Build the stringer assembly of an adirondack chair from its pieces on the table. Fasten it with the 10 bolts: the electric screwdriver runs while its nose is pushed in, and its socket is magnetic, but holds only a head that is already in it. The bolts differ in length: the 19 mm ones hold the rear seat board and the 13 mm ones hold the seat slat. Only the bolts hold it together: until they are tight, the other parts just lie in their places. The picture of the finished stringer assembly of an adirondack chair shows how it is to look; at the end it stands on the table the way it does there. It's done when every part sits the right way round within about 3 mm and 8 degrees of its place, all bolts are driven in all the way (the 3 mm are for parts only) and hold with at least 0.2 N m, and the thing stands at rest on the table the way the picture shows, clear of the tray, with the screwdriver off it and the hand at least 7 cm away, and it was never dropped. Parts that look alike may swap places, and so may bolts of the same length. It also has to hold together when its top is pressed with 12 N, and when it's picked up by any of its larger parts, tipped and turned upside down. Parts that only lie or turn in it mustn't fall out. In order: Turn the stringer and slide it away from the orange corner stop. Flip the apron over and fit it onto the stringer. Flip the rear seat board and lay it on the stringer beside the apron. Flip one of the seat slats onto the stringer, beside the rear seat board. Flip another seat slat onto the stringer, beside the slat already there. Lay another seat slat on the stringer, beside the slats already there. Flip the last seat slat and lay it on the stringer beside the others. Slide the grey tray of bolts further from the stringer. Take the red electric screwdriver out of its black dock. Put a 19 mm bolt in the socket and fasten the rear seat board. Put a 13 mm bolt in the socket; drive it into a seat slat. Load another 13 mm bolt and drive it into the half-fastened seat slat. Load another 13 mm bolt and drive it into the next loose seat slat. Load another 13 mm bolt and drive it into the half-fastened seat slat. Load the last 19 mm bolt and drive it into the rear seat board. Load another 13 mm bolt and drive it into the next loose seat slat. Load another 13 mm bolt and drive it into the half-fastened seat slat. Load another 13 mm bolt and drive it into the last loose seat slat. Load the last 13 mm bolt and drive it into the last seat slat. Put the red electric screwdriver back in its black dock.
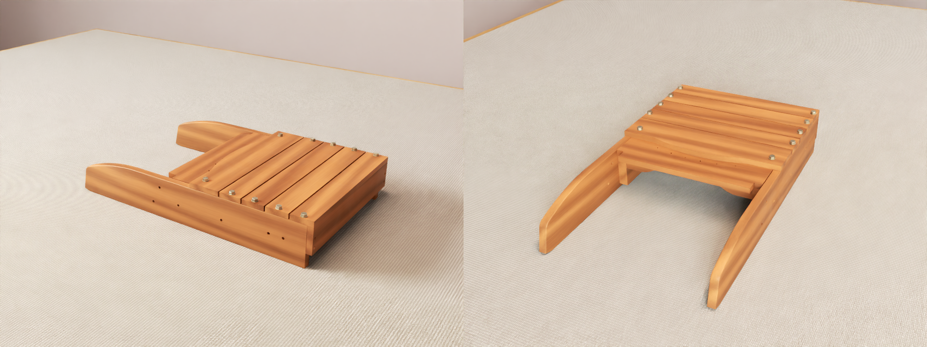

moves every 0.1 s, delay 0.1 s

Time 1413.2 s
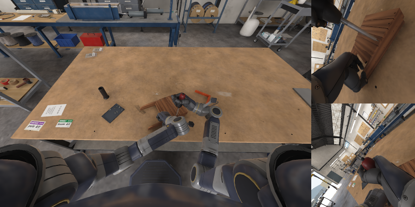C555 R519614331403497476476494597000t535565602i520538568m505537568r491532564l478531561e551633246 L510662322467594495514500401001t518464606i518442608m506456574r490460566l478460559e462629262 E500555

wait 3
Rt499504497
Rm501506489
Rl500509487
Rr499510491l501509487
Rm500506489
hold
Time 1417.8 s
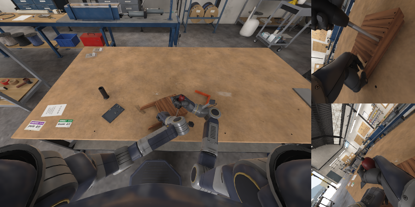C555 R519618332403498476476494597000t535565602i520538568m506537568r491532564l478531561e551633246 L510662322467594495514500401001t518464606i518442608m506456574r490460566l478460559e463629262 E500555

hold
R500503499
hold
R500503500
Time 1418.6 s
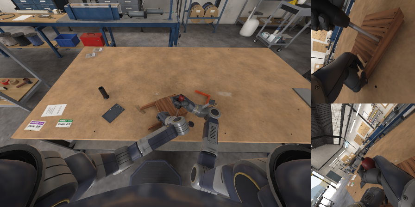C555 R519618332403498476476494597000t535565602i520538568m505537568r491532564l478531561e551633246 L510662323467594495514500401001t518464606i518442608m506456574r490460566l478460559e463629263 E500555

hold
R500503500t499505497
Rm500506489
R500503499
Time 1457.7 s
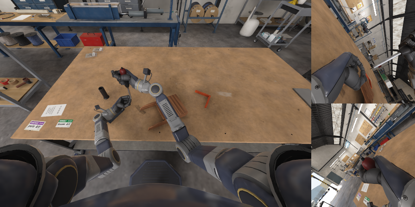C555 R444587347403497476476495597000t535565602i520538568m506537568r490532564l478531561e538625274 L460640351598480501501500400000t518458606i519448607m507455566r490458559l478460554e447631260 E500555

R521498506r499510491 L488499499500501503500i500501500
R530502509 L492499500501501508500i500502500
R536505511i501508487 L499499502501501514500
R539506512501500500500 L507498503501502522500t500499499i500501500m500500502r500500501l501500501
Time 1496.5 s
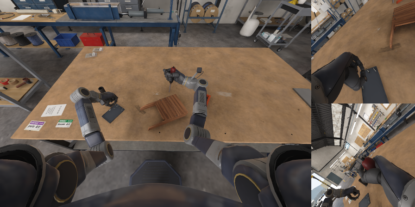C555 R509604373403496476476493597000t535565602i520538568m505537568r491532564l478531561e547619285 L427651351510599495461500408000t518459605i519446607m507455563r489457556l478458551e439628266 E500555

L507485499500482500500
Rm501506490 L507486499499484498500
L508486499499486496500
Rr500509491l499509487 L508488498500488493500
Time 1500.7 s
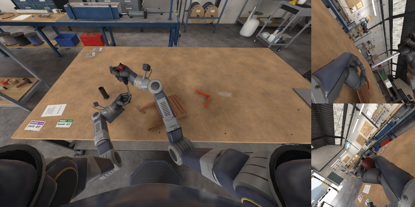C555 R444582347403496476476493597000t535565602i520538568m506537568r491532564l478531561e529623271 L461633352598480501501500400000t518459606i519447607m507455564r490458557l479459552e449631258 E500555

Rt499503497 Lm500500499
hold
Re506500504
hold
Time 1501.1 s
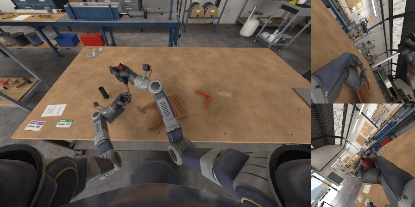C555 R444582347403496476476493597000t535565601i520538568m505537568r490532563l478531561e529623271 L461633352598480501501500400000t518459606i519447608m507455563r490457556l478459551e449631258 E500555

hold
Rm500506490
hold
Rr500510492
Rt499503499
hold
Rm501506490l500511487
Rr499509491
hold
hold
hold
Rm500506490l499511487
hold
hold
hold
Rr498509491
Rt499504497
hold
hold
Rm499506490
hold
hold
hold
Rt499504498r499509491
hold
Rm500506490
hold
hold
Rr500510492
hold
Rm501506490
hold
Rr499509491
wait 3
R502501499m500506490
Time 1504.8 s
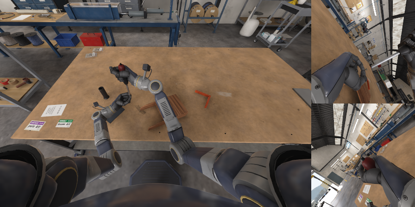C555 R444582347403496476476493597000t535565602i520538568m506537568r491532564l478531561e531623272 L461633352598480501501500400000t518459606i519447608m507455563r490457556l478459551e449631258 E500555

R503504499
R503506499
R503506499r498509491
R502505499 L501498499
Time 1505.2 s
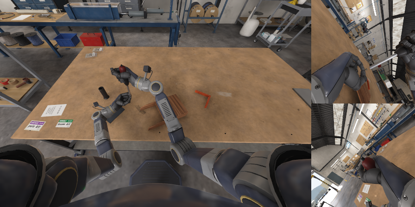C555 R444584347403496476476493597000t535565602i520538568m506537568r491532564l478531561e531624271 L461633352598480501501500400000t518459606i519447608m507455563r490457556l478459551e449631258 E500555

R501504499
R501503498l499510487
R501502498m499506490
R501502499
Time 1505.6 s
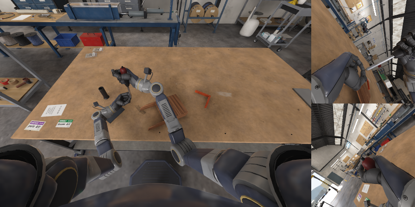C555 R445586347403496476476493597000t535565602i520538568m506537568r490532563l478531561e532624270 L461633352598480501501500400000t518459606i519447608m507455563r490457556l478459551e449631258 E500555

R500503499
R499504498r499509491
R499504498
hold
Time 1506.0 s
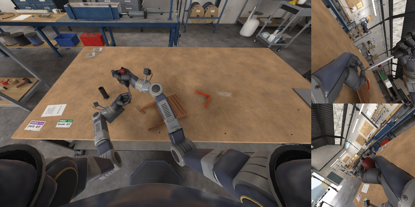C555 R444587347403497476476493597000t535565602i520538568m505537568r491532563l478531561e532624270 L461634352598480501501500400000t516458606i519446608m507455563r490457556l478459551e449631258 E500555

R500502498500500500500l499511487
Rm500506490 Lt505485489
hold
hold
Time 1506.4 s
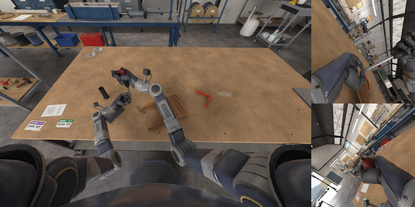C555 R444588347403498476476493597000t535565602i520538568m505537568r491532563l478531561e532625270 L461634352598479501501500400000t516458606i519446608m507455563r490457556l478459551e449631258 E500555

R501502499r500510492
hold
hold
R500502498m501506490r499509491
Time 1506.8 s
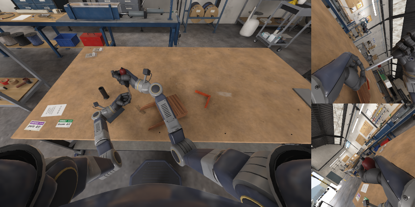C555 R444588347403498476476493597000t535565602i520538568m505537568r491532564l478531561e532624270 L461633352598479501501500400000t516458606i519446608m507455563r490457556l478459551e449631258 E500555

R500504498
R499505498
R499505498l499511487
R500504498
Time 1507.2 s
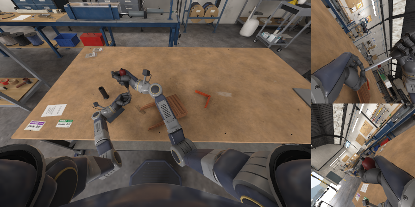C555 R443589347403498476476493597000t535565602i520538568m506537568r491532564l478531561e532625270 L461633352598479501501500400000t517459606i519447608m507455563r490457556l478459551e449631258 E500555

hold
Rm500506490
R501502498r498509491
hold
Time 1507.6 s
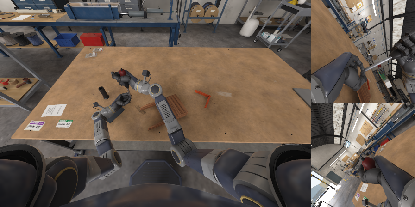C555 R443589347403498476476493597000t535565602i520538568m506537568r491532564l478531561e532625270 L461634352598479501501500400000t518459606i519447608m507455563r490457556l478459551e449631258 E500555

Ri500508489m499506490
hold
R501500498
R502498498l500511487
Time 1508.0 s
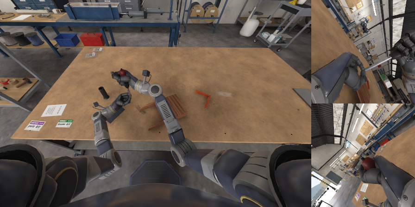C555 R443589347403498476476493597000t535565602i520539568m505537568r490532563l478531561e532625270 L461634352598479501501500400000t518459606i519447608m507455563r490457556l478459551e449631258 E500555

R503497499i501508488 L501498499
R503498499l500510487
R503498499
hold
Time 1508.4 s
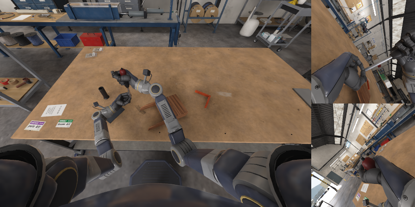C555 R444588347403498476476492597000t535565602i520539568m505537568r490532563l478531561e532625270 L461633352598479501501500400000t518459606i519447608m507455563r490457556l478459551e449631258 E500555

Li503514490
Rt499503497r499509491
R501499499
Rm500507490 Lt502488492i502511492
Rt499503498i502508488 Lt502491494i502509494l500499500
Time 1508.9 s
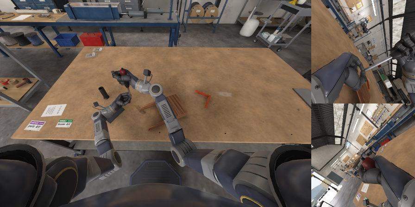C555 R444588347403497476476492597000t535566601i520539568m505537568r491532563l478531561e532625270 L461633352598480501501500400000t517459606i519447608m507455563r490457556l478459551e449631258 E500555

Rr500510492 Lt501493496i501507496
Rt499503499m501506490 L501500499t500494496i500506496
L501502499t501495497i501505497
Rl499510487 L501507499t501496497i501504497
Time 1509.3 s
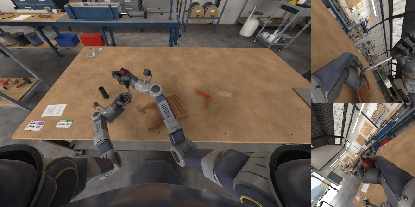C555 R444588347403497476476493597000t535566601i520538568m505537568r491532564l478531561e532625270 L461633352598480501501500400000t517459606i519447608m507455563r490457556l478458551e449631258 E500555

Rr499509491 L501511499t501496498i501503498
L500512499t500496498
Rl500510487 L500510499m500500501r500500501l501501501
Rm500506490 L501508498
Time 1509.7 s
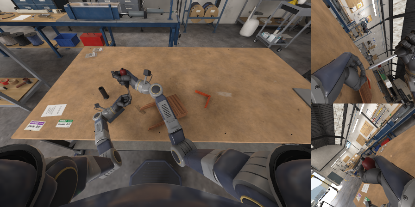C555 R444588347403496476476493597000t535565602i520538568m506537568r491532564l478531561e532625270 L461637352598480501501500400000t518458606i520448607m507455563r490457556l478458551e449631260 E500555

L501505498m500500502r500501501l501501501
L501497499t500498499r500501501
Rr498509491 Ll500500501
Ri501508488m499506490l499510487 Lr500500501
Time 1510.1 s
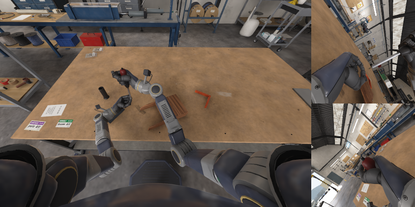C555 R444588347403497476476493597000t535565602i520538568m506537568r491532564l478531561e532625270 L461639352598480501501500400000t518458606i520448607m507455564r490458557l478459552e448631260 E500555

hold
hold
L501500499i500502500m500500501l501500500
L501502499
L501503499
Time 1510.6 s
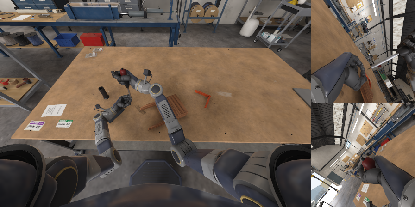C555 R444588347403497476476493597000t535565602i520538568m505537568r490532563l478531561e532625270 L461639352598480501501500400000t518458606i520448607m507455565r490458558l478459553e449631260 E500555

Rr499509491 L501502499t500497498i500502499l500500501
Rm500506490l500510487
hold
hold
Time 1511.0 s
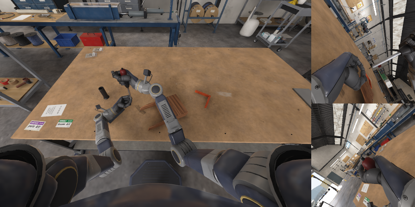C555 R444588347403497476476493597000t535565602i520538568m505537568r491532563l478531561e532625270 L461640352598480501501500400000t518458606i519449607m507455566r490458559l478459553e448631260 E500555

hold
Lr500500501
Ri501507487
Rm501506490r500509491
hold
hold
hold
Rl500509487
hold
Rm500506490
Rr499509492
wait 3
Rm499506490
Rr498509491
hold
Ri500508488
hold
Rt499504497
Rm500506490
R501498499 L500499498
R501496499i501508488l500509488 L498499498
R502495498r500509492 L495499499
R505494497 L491499499
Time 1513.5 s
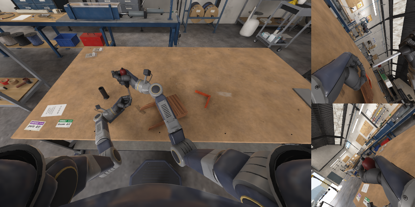C555 R444588347403497476476493597000t535565601i520538568m505537568r490532563l478531561e532625270 L461640352598480501501500400000t518458606i519449607m507455566r490458559l478459554e448631260 E500555

R512495497m501506490 L488499499500500501500
R522497496i502508488 L488499498500501502500
R531501494 L494499496501501507500m500501501l501501500
R539504492r499509491 L502499492501501513500
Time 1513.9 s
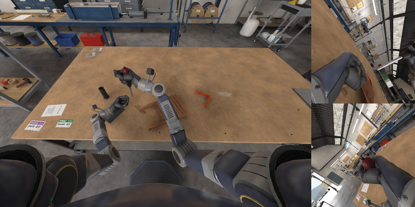C555 R449586346403497476476493597000t535565601i520538568m506537568r491532564l478531561e534626269 L456640351598481501501500400000t518458606i519449607m507455566r490458559l478459554e447630263 E500555

R542506491t499504498 L512498487501502521500t500498499i500501500r500501501
R543506491 L521498484501502528500t500500499i500499500m499500502r500500502l500500502
R544506491m500506490 L526499482502502532500t500504500i500495501m499500504r500503504l501502503
R543507491 L529499481502503533500t500505500i499494500r500502504l500501505
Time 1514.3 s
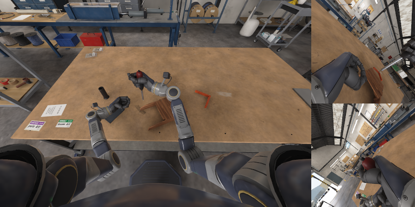C555 R466589343403497477477493597000t535565602i520538568m506537568r491532563l478531561e541629263 L460641347599511498498501400000t518459606i519448607m507456567r490458560l479460554e448632255 E500555

R543507492 L530500481501503534500t500505501i499495501r500501505
R543507492 L531501481500502534500i499497500m500500502l500500503
R544507492 L534502481499499534500t500502500m500500502
R544506492i501508488m499506490 L538504480499496533500m500500502
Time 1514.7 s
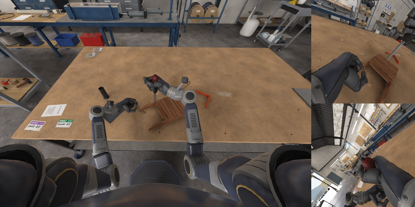C555 R485592341403497477477493597000t535565602i520538568m506537568r491532563l478531561e546632257 L472644339581559495494499400000t518464607i518442608m506456570r490460565l479461559e450633243 E500555

R542505492 L539507481498493532500m500500502
R540505492500499499500 L539509483497491530500m500500502
R539506492r498509491 L539510485497490529500m500500502
R540506492 L541512484497489530500
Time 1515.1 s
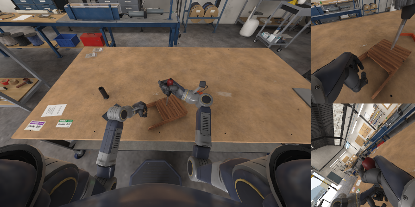C555 R503595338403497476477493597000t535565602i520538568m505537568r491532563l478531561e549632255 L487648331545589497505494400001t518465606i518441608m506457573r490460566l479461560e447633237 E500555

R541507493 L543513484497488531500
R540507493m500506490 L541514485498488529500
R537508493 L535514488498490525500
R528510494 L524513491499493518500
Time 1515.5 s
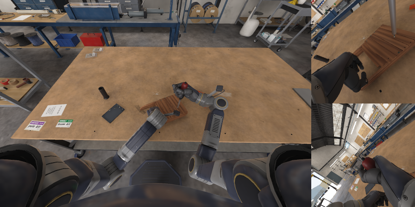C555 R521599335403497476477493597000t535565602i520538568m505537568r490532563l478531561e550632255 L504654325503600497524496403001t518465606i518441608m506457574r490460566l479461560e454632253 E500555

R518513495t499503498 L514513494499496511500
R508515497 L505513496499498505500
R502517498r499509492 L500511498
R500517499 L499508499
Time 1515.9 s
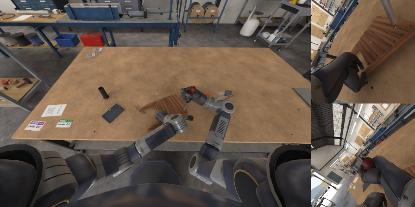C555 R530605333403497476476493597000t535565602i520538568m505537568r490532563l478531561e550632255 L511660322484598495532500405001t518465606i518441608m506457574r490460566l479461560e462629261 E500555

R499514499 L499505499
R499510499
R499506499m501506490
Rr500509492 L499500499
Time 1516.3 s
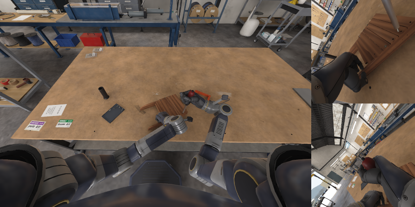C555 R531611333403497476476493597000t535565602i520538568m505537568r491532563l478531561e551632254 L511662322484599495532500405001t518465606i518441608m506457574r490460566l479461560e462630260 E500555

hold
Ri500508488
Rm500506490
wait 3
Ri501508488r499509491
hold
Rl501509487
hold
R499499499m499506490
Rr498509492
hold
Ri502508488l500509488
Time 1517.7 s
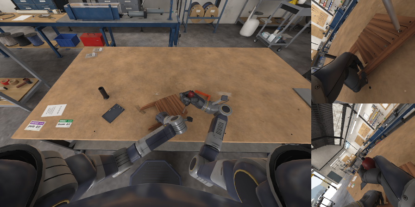C555 R531612333403497476476493597000t535565602i520538568m505537568r490532563l479531561e551632254 L511663322484599495532500405001t518465606i518441608m506457574r490460566l479461560e462630260 E500555

Rm500506490
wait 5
Rr499509491
Ri501508488
Rl499509488
hold
Rr500509492
Rm501506490
hold
hold
hold
Rm500506490l500509488
hold
hold
R498499499r499509491
R495500499
R492502499
R489503499i500508488
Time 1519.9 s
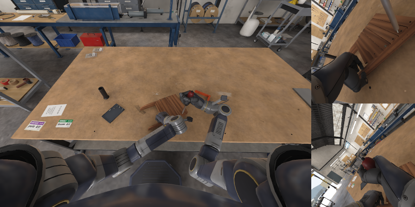C555 R530612334403497476476493597000t535565602i520538568m506537568r491532563l478531561e551633254 L511663322484599495532500405001t518465606i518441608m506457574r490460566l479461560e462630260 E500555

R490503499m499506490r498509492
R493503498
R496502498
R498501499
